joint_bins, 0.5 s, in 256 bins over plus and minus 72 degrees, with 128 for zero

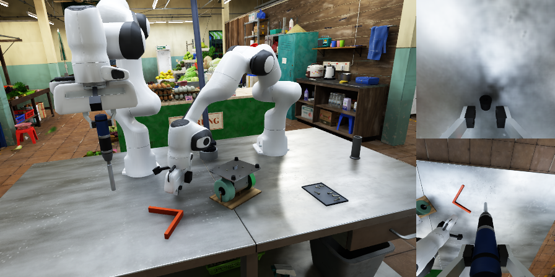R joints -16 -9 7 122 1 67 -14, 560 -429 378, 0 0 -100, 9 -100 0, 31. L joints 49 44 14 106 -9 28 -53, 345 -219 24, -6 -10 -99, -86 50 0, 27. Camera 1300 -319 541, -92 23 -31, 25 97 -5

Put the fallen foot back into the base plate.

128 128 128 128 128 128 128 0 128 130 128 127 128 127 127 86
